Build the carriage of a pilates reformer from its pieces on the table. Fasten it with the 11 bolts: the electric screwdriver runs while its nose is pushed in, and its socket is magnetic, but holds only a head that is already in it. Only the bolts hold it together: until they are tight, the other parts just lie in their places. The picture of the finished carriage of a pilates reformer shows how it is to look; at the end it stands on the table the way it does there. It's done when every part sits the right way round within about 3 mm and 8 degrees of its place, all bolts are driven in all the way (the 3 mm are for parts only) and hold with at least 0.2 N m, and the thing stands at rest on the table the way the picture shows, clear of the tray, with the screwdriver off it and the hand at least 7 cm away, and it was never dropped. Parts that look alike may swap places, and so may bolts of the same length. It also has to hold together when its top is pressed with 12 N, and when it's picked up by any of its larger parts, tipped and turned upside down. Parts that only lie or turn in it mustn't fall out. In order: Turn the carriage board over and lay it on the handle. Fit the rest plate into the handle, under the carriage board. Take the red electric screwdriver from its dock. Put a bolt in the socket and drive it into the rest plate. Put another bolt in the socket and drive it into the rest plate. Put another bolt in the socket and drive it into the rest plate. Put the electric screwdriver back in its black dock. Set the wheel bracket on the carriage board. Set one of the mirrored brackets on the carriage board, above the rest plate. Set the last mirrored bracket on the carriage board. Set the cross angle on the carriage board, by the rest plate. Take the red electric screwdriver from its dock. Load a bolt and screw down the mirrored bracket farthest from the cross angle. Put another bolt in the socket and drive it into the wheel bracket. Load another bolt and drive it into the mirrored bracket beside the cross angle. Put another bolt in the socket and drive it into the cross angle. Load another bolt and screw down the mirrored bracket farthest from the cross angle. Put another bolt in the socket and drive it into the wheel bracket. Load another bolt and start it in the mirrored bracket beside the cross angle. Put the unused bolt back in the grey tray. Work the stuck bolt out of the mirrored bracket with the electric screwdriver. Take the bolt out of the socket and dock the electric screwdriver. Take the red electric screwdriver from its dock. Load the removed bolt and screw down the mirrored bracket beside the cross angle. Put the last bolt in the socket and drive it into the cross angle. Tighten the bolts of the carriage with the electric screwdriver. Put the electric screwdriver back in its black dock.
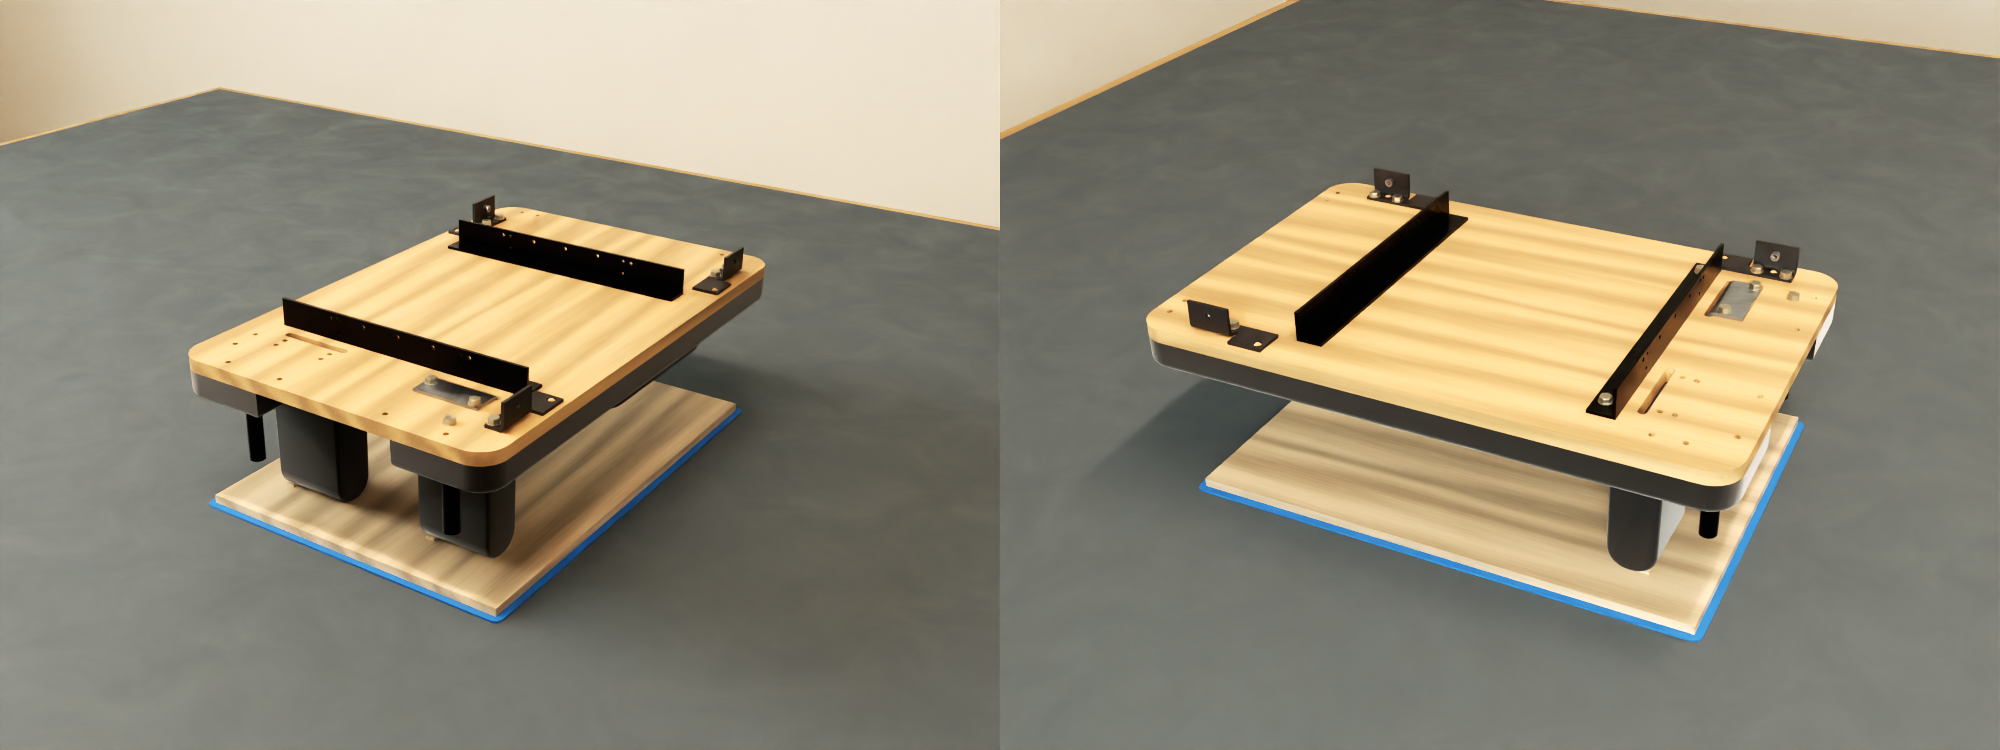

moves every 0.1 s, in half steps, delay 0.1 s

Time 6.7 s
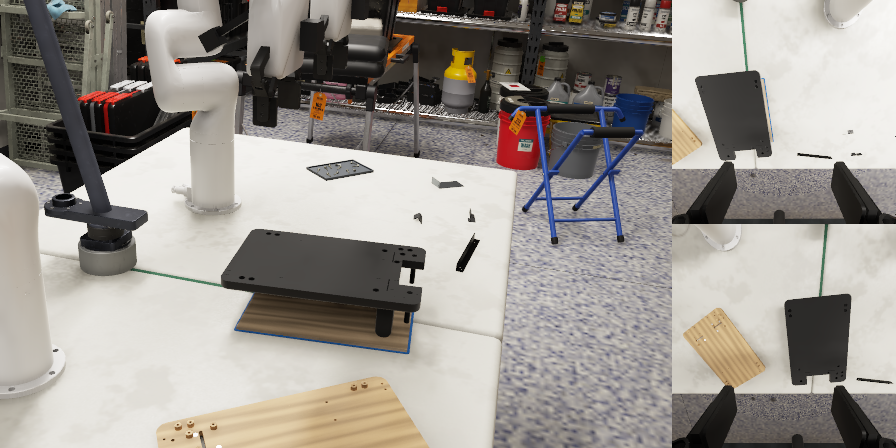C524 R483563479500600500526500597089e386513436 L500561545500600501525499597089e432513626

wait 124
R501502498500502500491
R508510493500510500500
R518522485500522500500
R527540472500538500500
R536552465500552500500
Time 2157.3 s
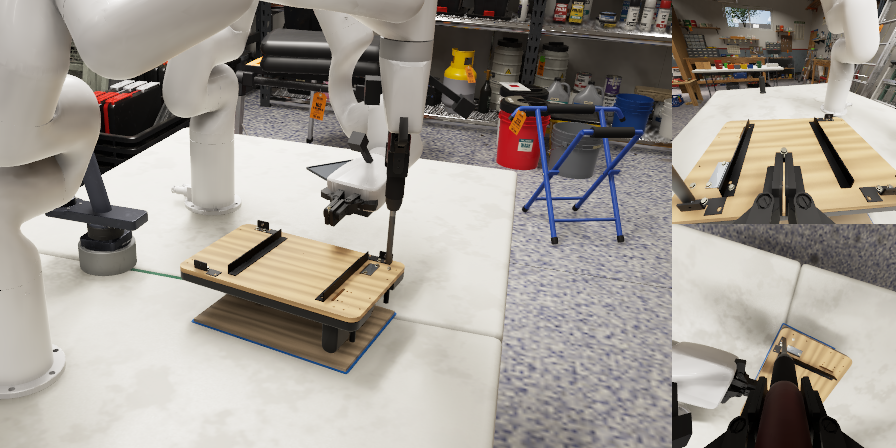C524 R526585501500600500500500400033e436524444 L503614516451518415413499550002e471521595

hold
R500500500
hold
hold
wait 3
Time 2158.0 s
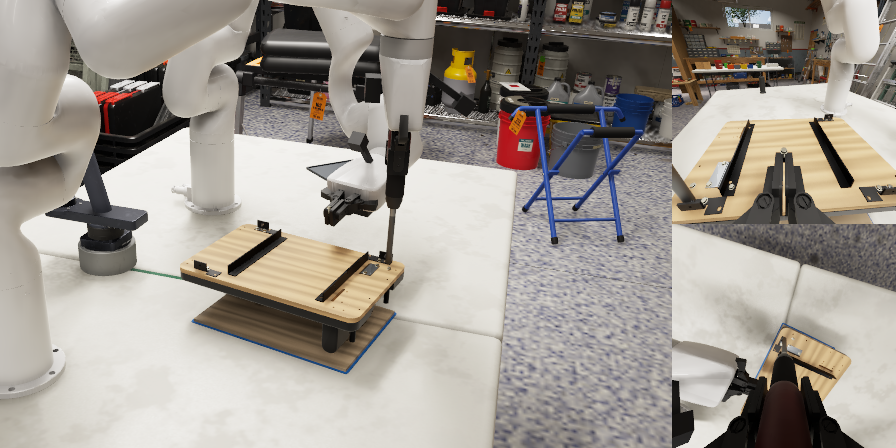C524 R526585501500600500500500400033e436524444 L503614516451518415413499550002e471521595

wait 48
R500498500
R500492500
R500488500
R500482500
R500482500
R500488500
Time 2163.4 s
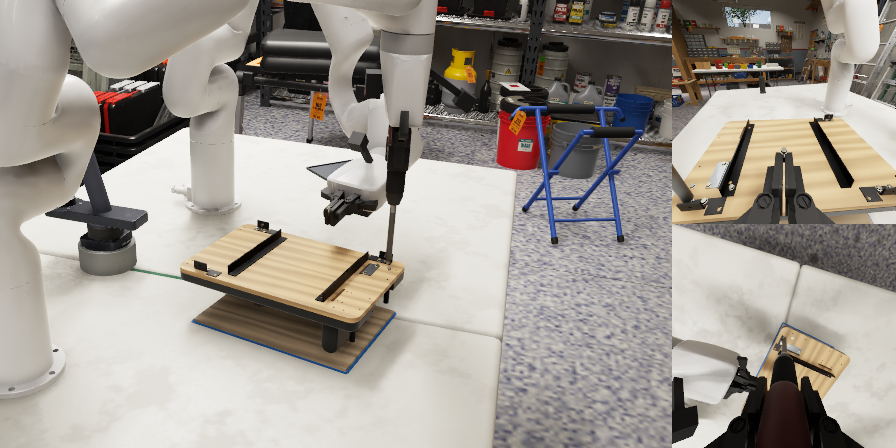C524 R526582501500600500500500400033e436524445 L503614516451518415413499550002e471521595

R501492498
hold
hold
hold
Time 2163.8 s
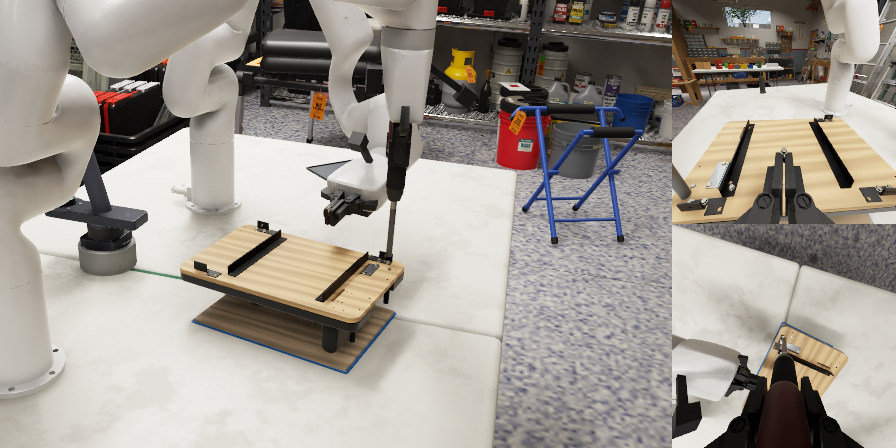C524 R526582501500600500500500400033e436524445 L503614516451518415413499550002e471521595

hold
hold
hold
hold
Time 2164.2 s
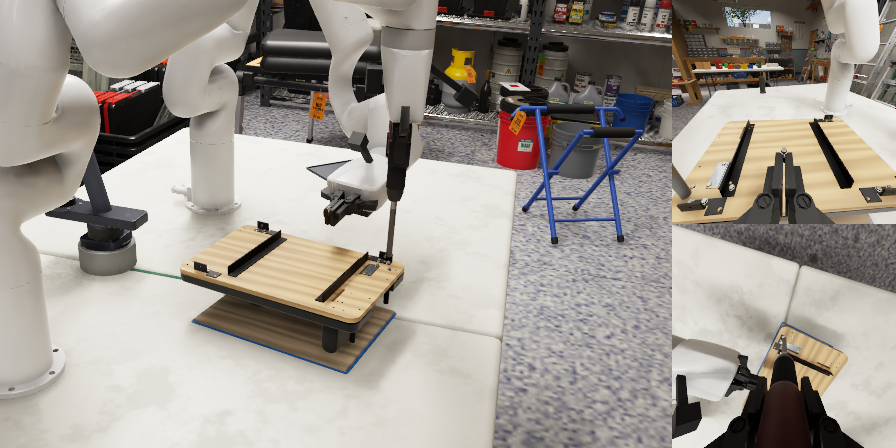C524 R526582501500600500500500400033e436524445 L503614516451518415413499550002e471521595

hold
hold
hold
hold
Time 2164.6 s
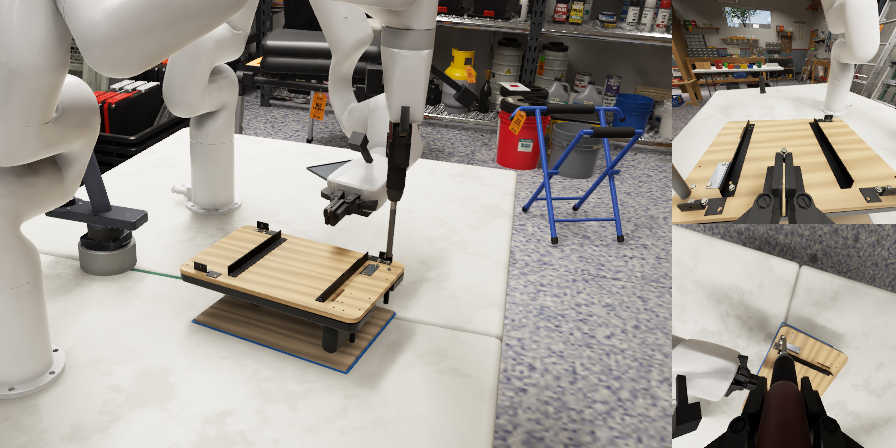C524 R526582501500600500500500400033e436524445 L503614516451518415413499550002e471521595

hold
hold
hold
hold
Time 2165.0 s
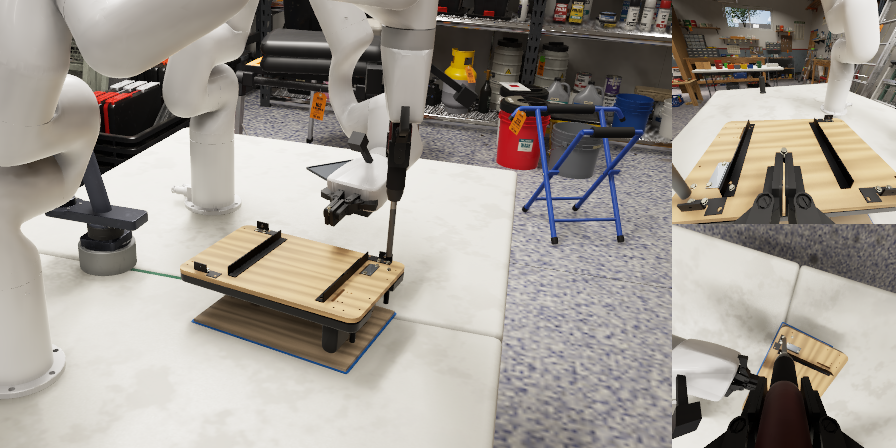C524 R526582501500600500500500400033e436524445 L503614516451518415413499550002e471521595

hold
hold
hold
hold
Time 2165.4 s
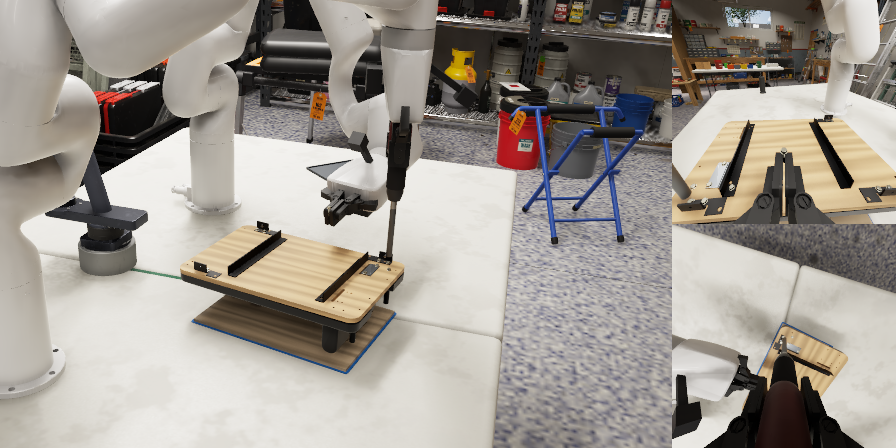C524 R526582501500600500500500400033e436524445 L503614516451518415413499550002e471521595

hold
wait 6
R499494502
R496488502
R487480502
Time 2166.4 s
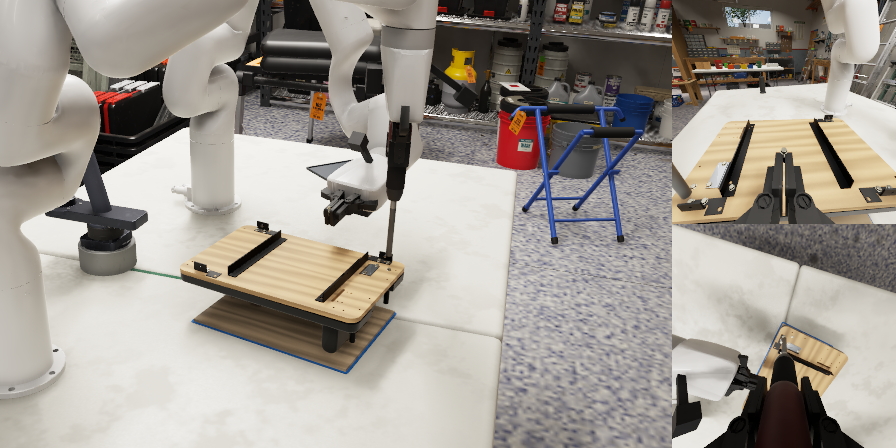C524 R525581501500600500500500400033e436523445 L503614516451518415413499550002e471521595

R475476504
R462468506
R447464509e451474505
R432458510
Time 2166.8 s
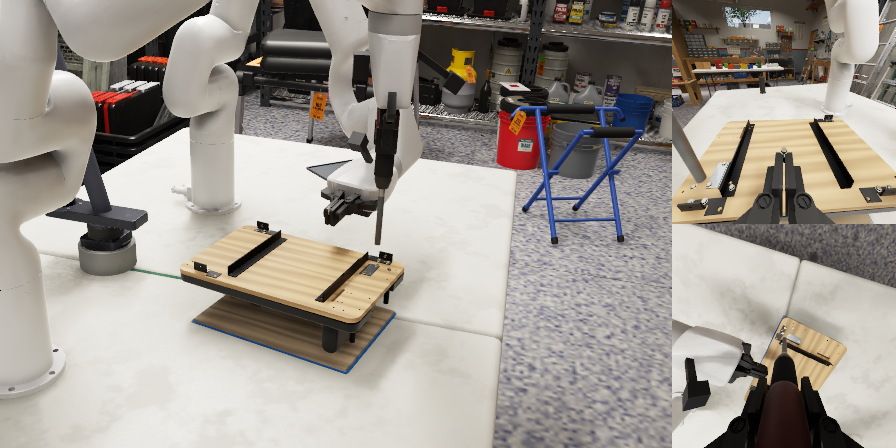C524 R518575502500600500500500400033e428519446 L503614516451518415413499550002e471521595

R422462511
R421466513 L501502498
R430472511501500503500 L501504494
R445478508 L498506487
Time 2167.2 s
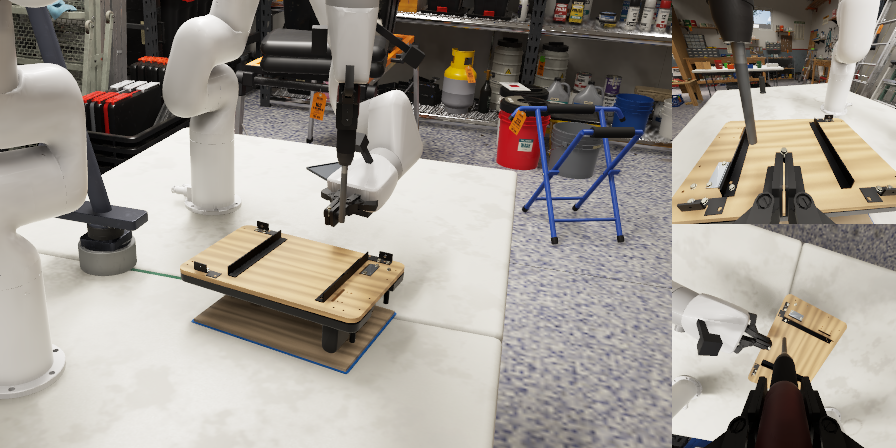C524 R502568505500600500500500400033e407512457 L504615516451518415413499550002e471521595

R460482502 L494506483
R477486501 L491508479
R489492499 L491508476
L490508478
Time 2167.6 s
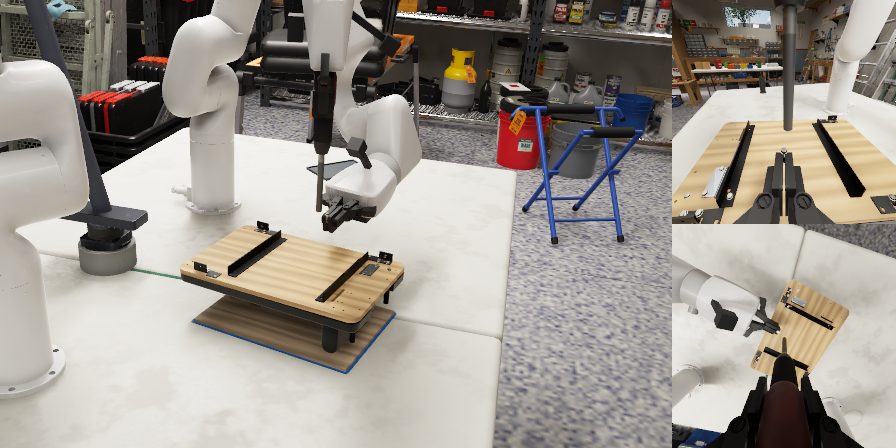C524 R496565505500600500500500400033e398513467 L502616512451518415414499550002e472522593

L489504482
L494502490
hold
L500500500
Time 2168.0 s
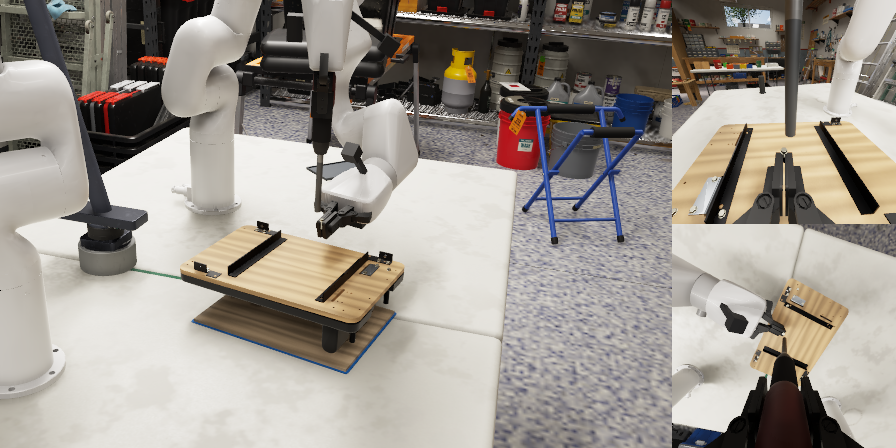C524 R496565505499600500500500400033e398513467 L501617509451518415413499550002e472522593

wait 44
L498496499
L497492498
L492488498
L492488498
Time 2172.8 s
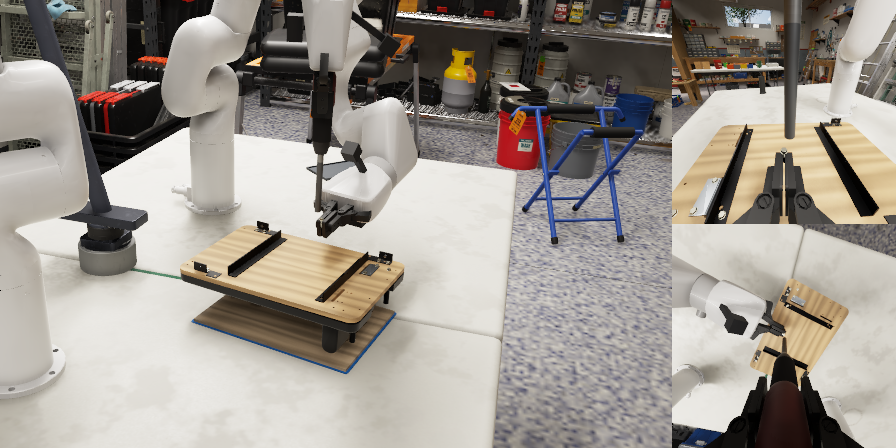C524 R496565505499600500500500400033e398513467 L500616509451518415413499550002e471521593

L494488499
L496490500
L497494501
hold
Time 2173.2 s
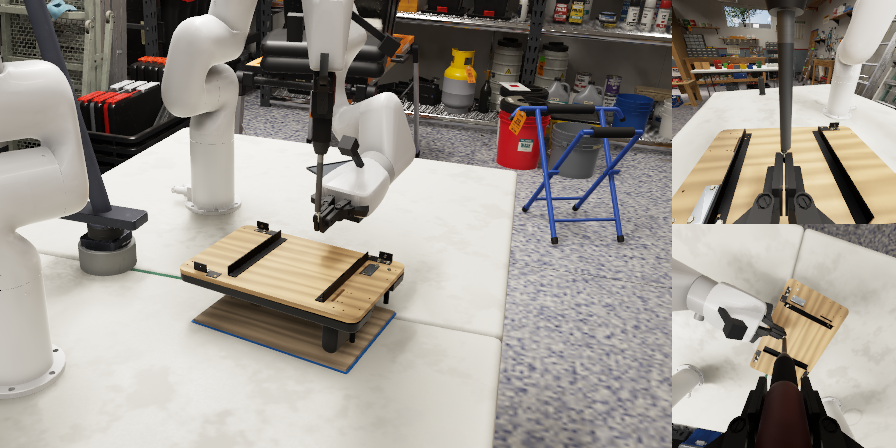C524 R496565505499600500500500400033e398513467 L499614509451518415413499550002e469520594

L500498500
hold
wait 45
L500498500
R499498502500512500500
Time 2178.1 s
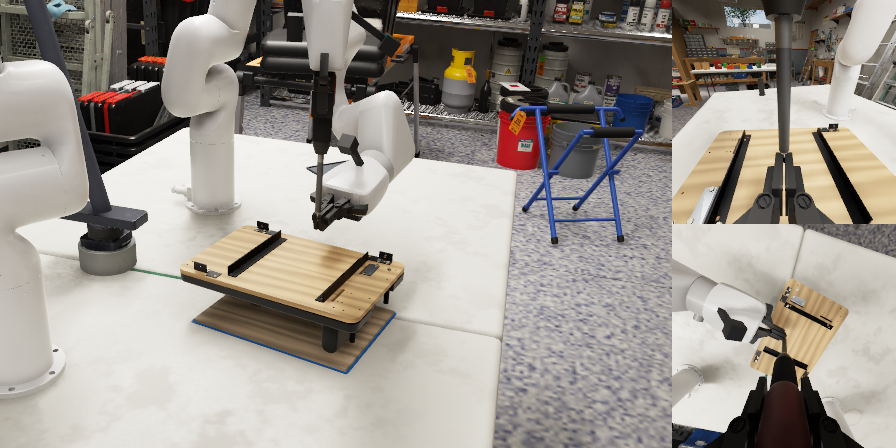C524 R496565505500600500500500400033e398513467 L499613509451518415413499550002e469520594

R499498502500528500500
R501498503500540500500e497504514 L500498500
R502498501500546500500
R502498501500546500500
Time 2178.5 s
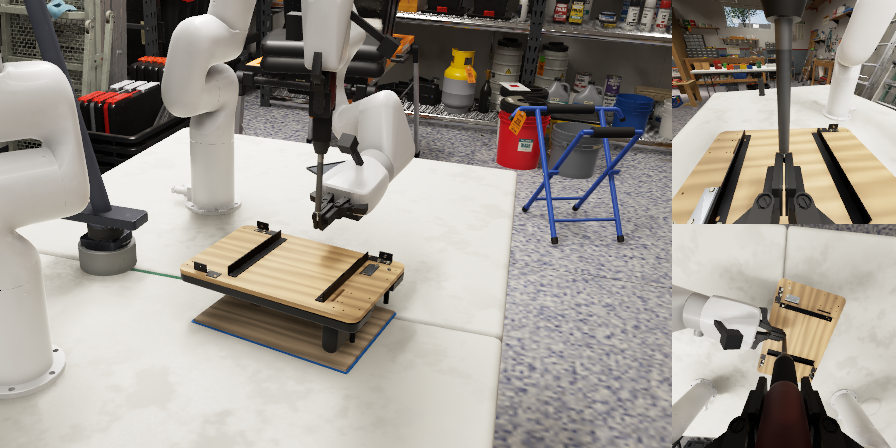C524 R496565506500600500470500405033e398513469 L499613509451518415413499550002e469520594

R500496500500546500500
R500496500500546500500
R499496502500548500500
R501498503500546500500e494508527
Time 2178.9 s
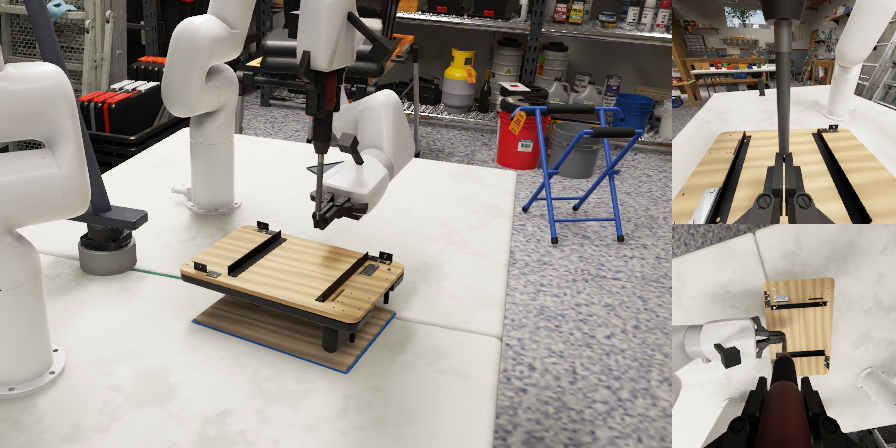C524 R496565506500600500443500418033e397514473 L499613509451518415413499550002e469520594

R501498503500546500500
R501496503500546500500
R499496502500544500500
R500496500501540498500
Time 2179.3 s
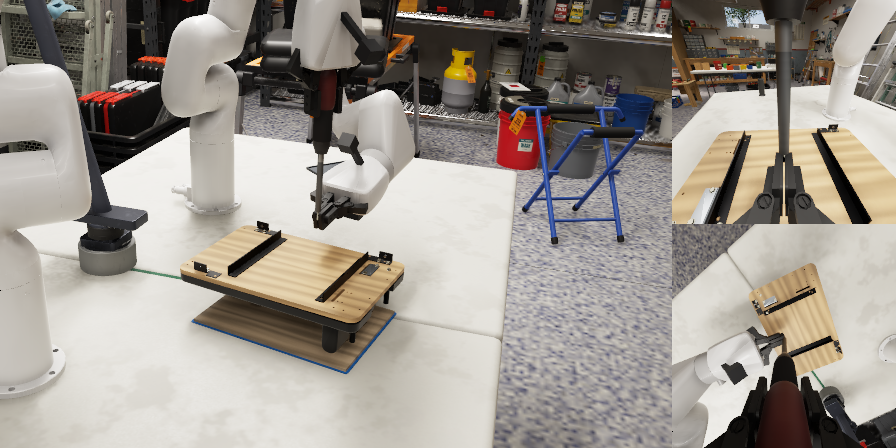C524 R497565506500600499419499442033e396516478 L499613509451518415413499550002e469520594

R500496500503536499500
R500496500502524501500
R500496500502510501500
hold
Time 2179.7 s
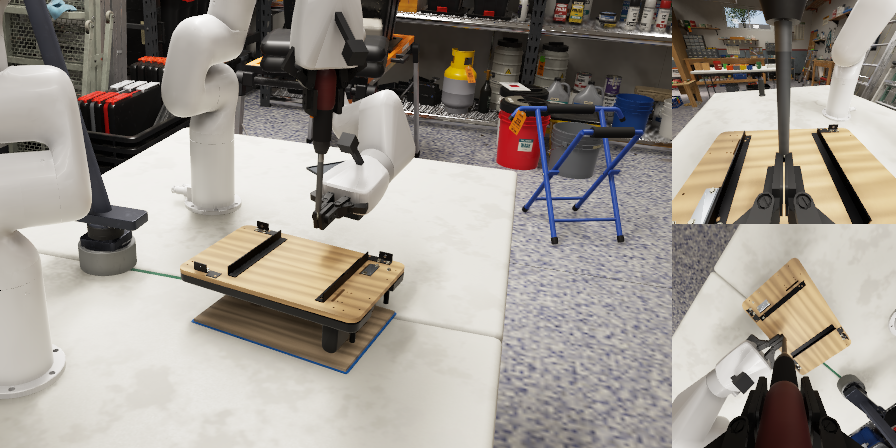C524 R497565506500600500410500457033e395517481 L499613509451518415413499550002e469520594

hold
hold
hold
hold
hold
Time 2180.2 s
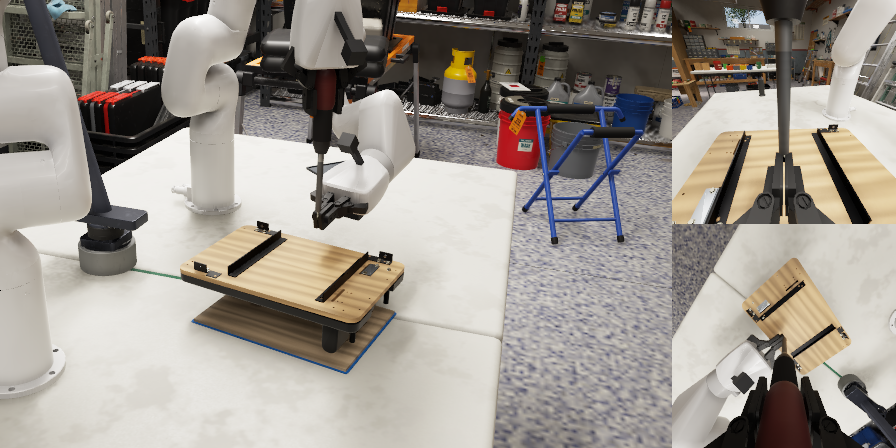C524 R497565506500600500410500457033e395517481 L499613509451518415413499550002e469520594

hold
hold
hold
hold
hold
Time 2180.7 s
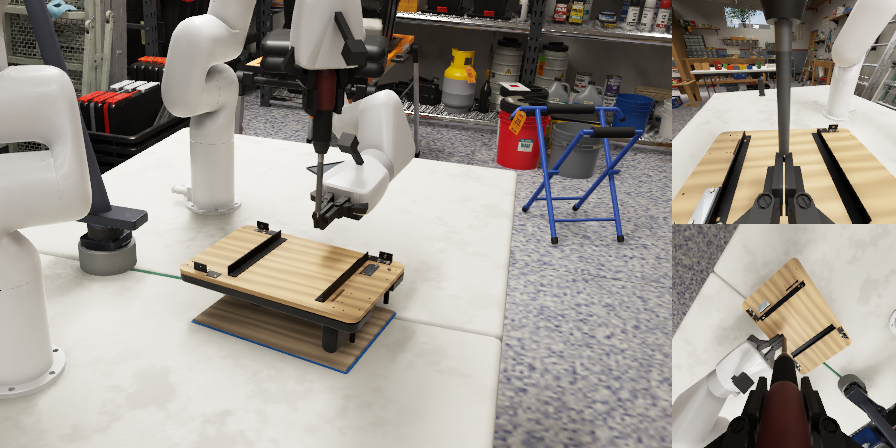C524 R497565506500600500410500457033e395517481 L499613509451518415413499550002e469520594

hold
hold
hold
hold
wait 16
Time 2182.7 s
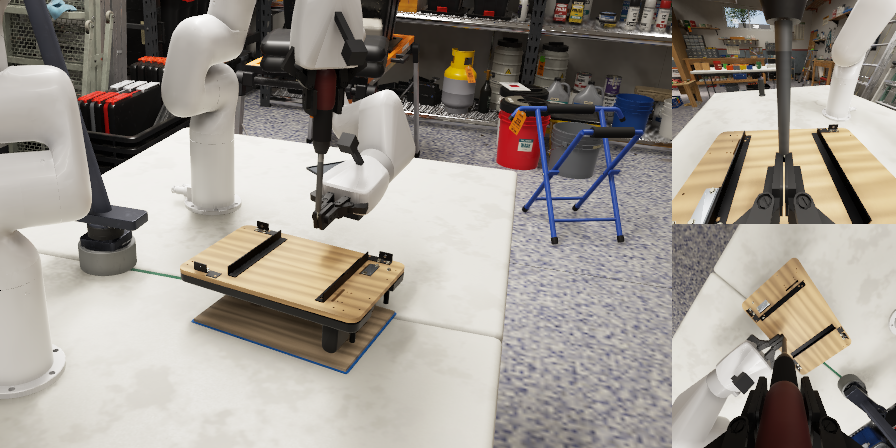C524 R497565506500600500410500457033e395517481 L499613509451518415413499550002e469520594

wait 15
L500500500
hold
hold
hold
hold
hold
hold
hold
hold
hold
hold
hold
hold
L501500498500500500514
L501500498500500500503
hold
hold
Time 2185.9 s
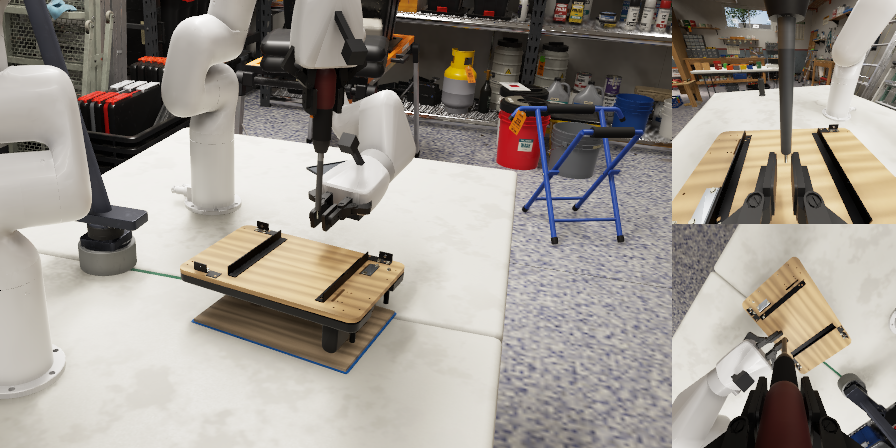C524 R497565507500600501410500457033e395517480 L499613509451518415413499550017e469520594

L501500503
L505498512
L513496521
R500498500498502499500 L520492530
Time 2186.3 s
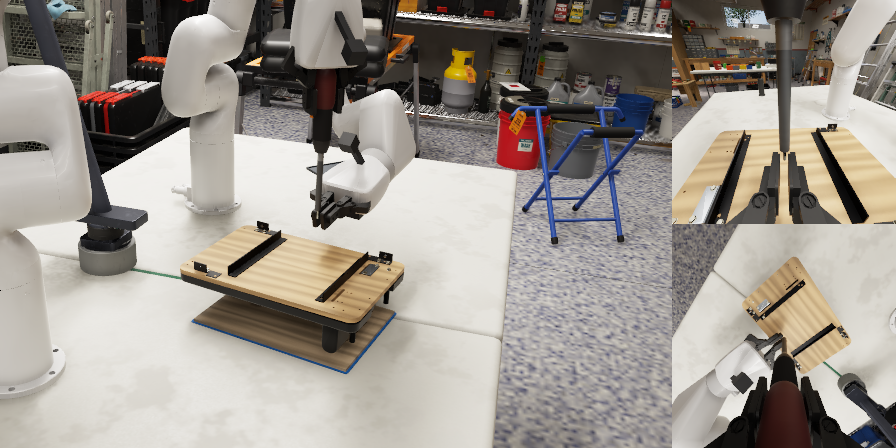C524 R497565506500600501410500457033e395517480 L500613511451518415413499550008e469520595

R501500494498496499500 L524490539
R501504482500484500500 L526488552
R504508465502470501500 L529486562
R503510454502454501500 L528482571
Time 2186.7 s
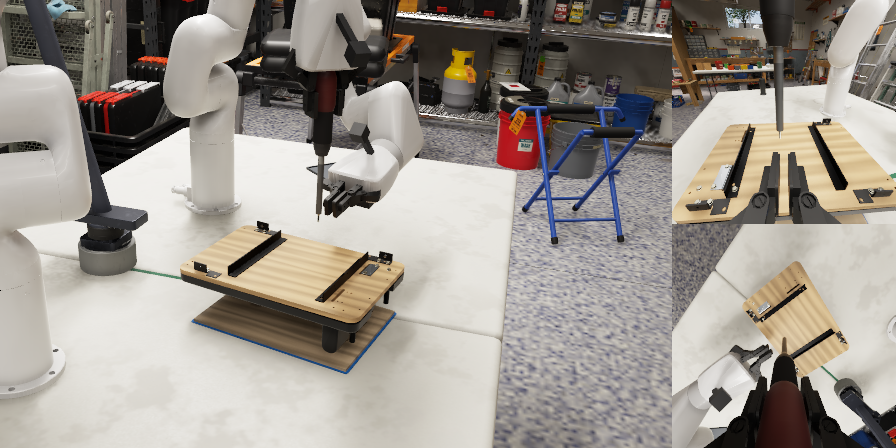C524 R497566502500600501417500444033e395516478 L506610523451518415413499550008e469519598

R503514437500440500500 L528480576
R504516424500430500500 L529478583
R505518418500424500500 L523478577
R505518415500420500500 L523478573
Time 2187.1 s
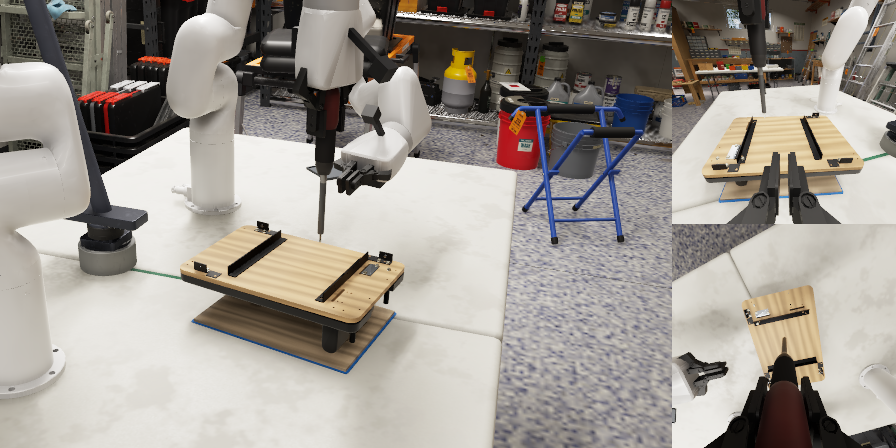C524 R498570488500600500449500414033e393514472 L510606538451518415413499549008e468518603

R506520421500428500500 L517482558
R503522437500440500500 L513488542
R502526455500454500500 L507492527
R500528468500470500500
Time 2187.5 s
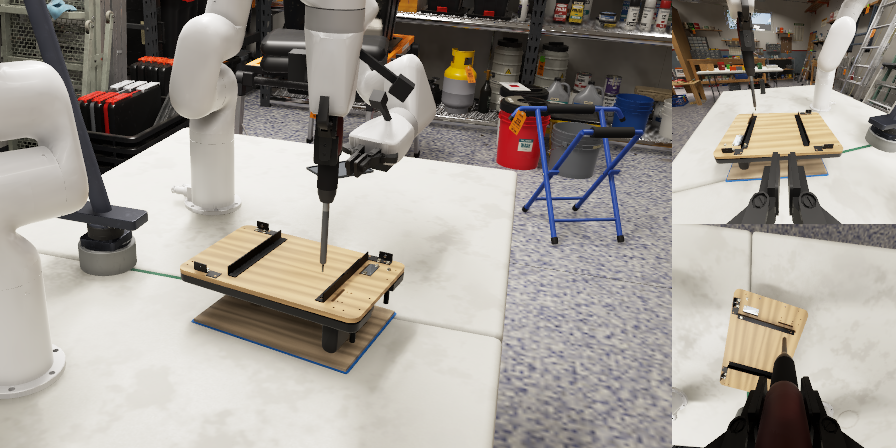C524 R499575473500600501493501400033e393513468 L513603548451518415413499550008e468518606

R500522484500484500500
R499516493e497502510
R499512497
hold
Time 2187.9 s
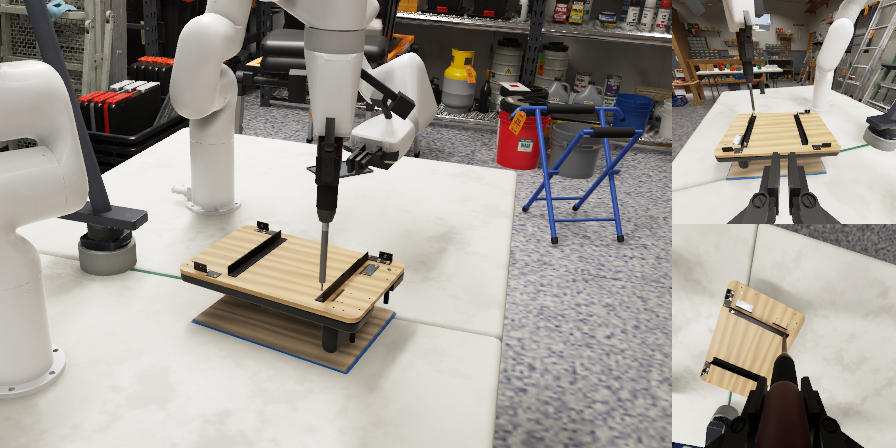C524 R499579471499600501500501400033e393513469 L513603548451518415413499550008e468518606

hold
hold
hold
hold
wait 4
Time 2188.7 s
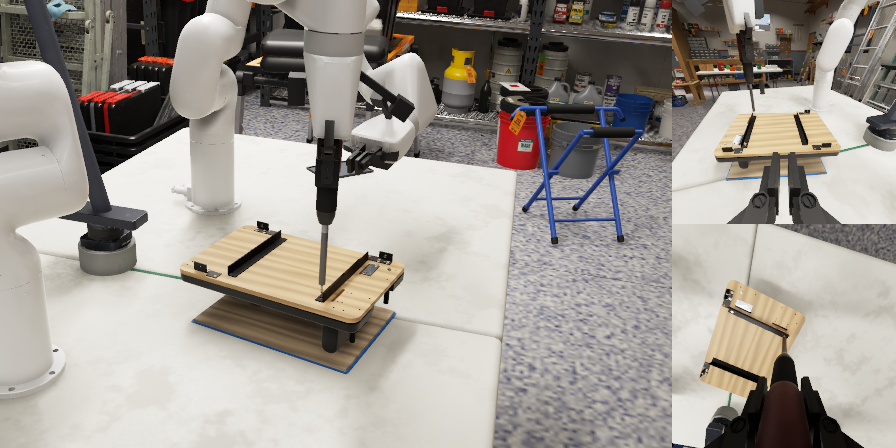C524 R499579471500600501500501400033e393513469 L513603548451518415413499550008e468518606

hold
hold
hold
hold
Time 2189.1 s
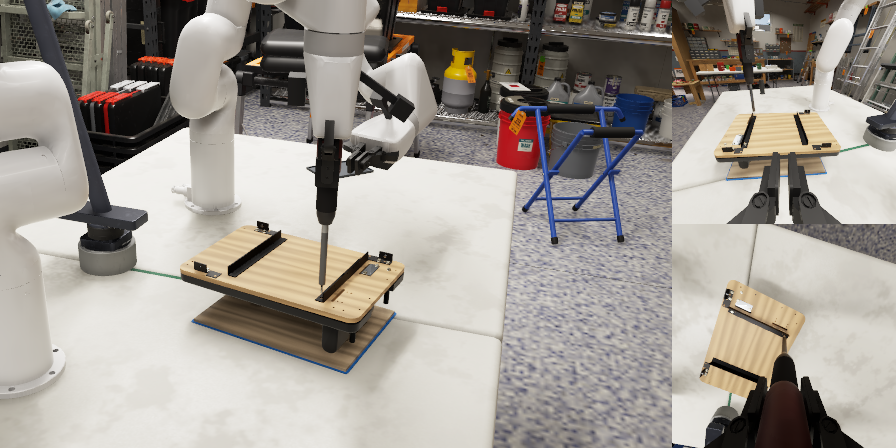C524 R499579471500600501500501400033e393513469 L513603548451518415413499550008e468518606

hold
hold
hold
hold
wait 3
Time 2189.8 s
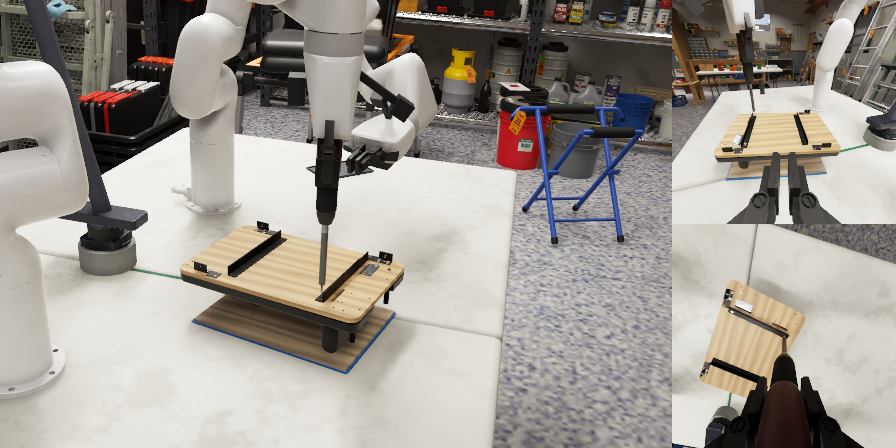C524 R499579471500600501500501400033e393513469 L513603548451518415413499550008e468518606

hold
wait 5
R500500500
R501502498
R500504500
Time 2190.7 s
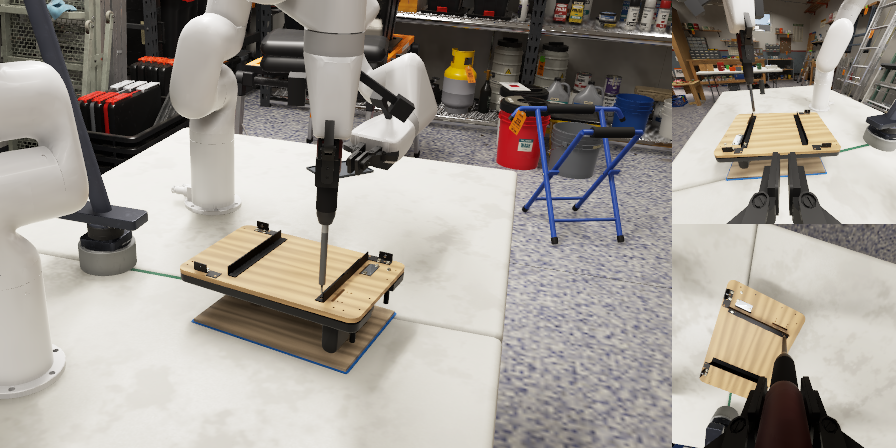C524 R499580471500600501500501400033e393513469 L513603548451518415413499550008e468518606

R500506500
R500508500
R500508500
R499506502
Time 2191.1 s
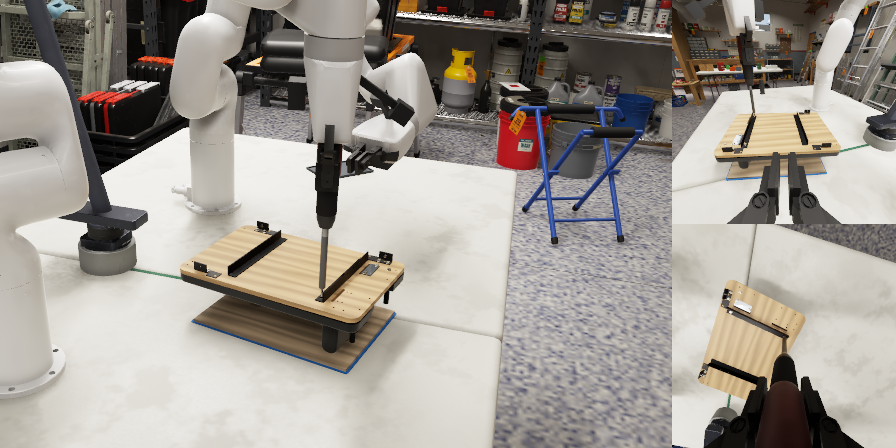C524 R499581471499600501500501400033e393513469 L513603548451518415413499550008e468518606

R499506502
R500508500
R500510500
R500508500
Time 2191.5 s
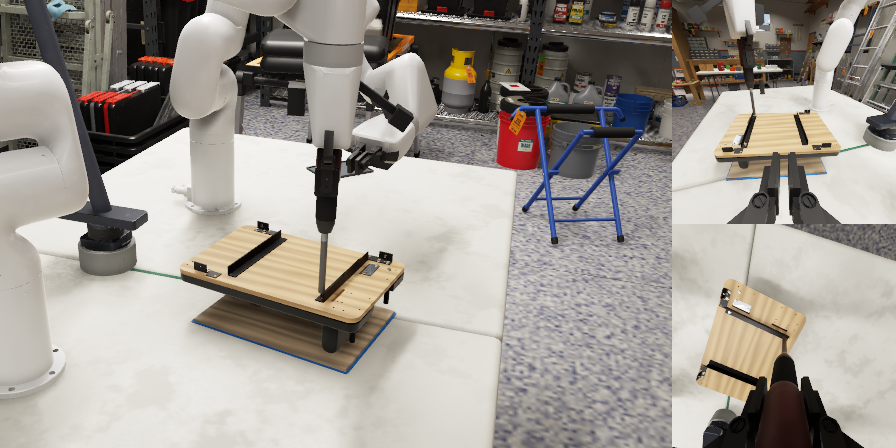C524 R499583471500600501500501400033e393513469 L513603548451518415413499550008e468518606

R500504500
R500498500
hold
hold
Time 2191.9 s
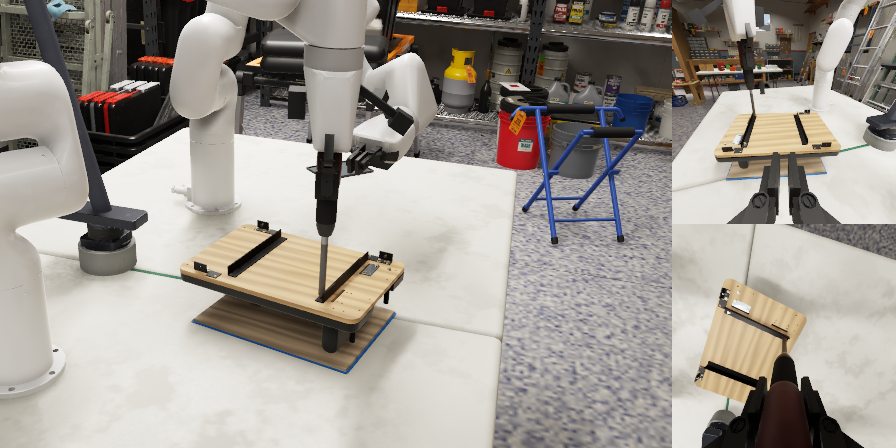C524 R499584471500600501500501400033e393513469 L513603548451518415413499550008e468518606

hold
hold
hold
hold
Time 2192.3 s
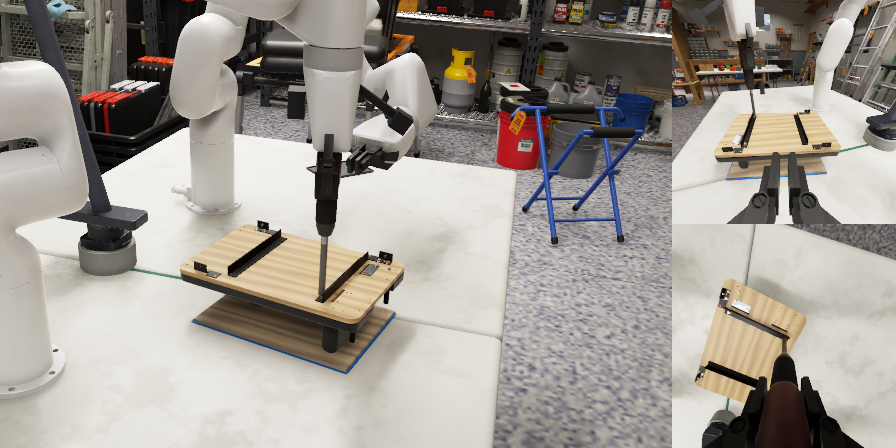C524 R499584471500600501500501400033e393513468 L513603548451518415413499550008e468518606

hold
hold
hold
hold
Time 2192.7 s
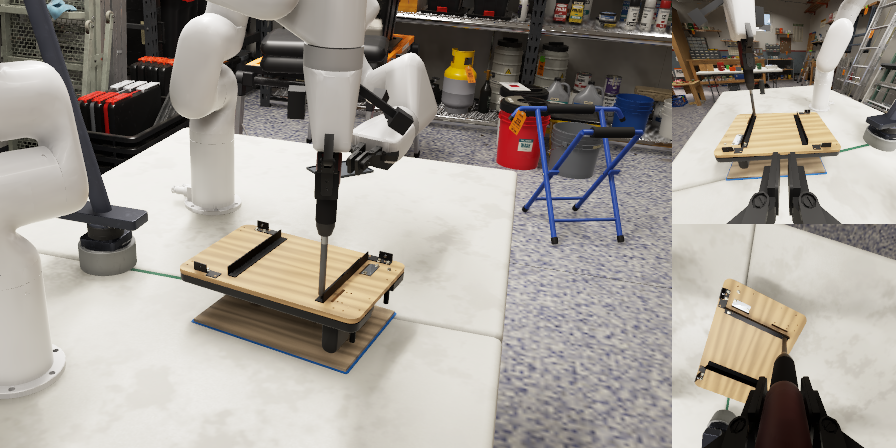C524 R499584471500600501500501400033e393513468 L513603548451518415413499550008e468518606

hold
hold
hold
hold
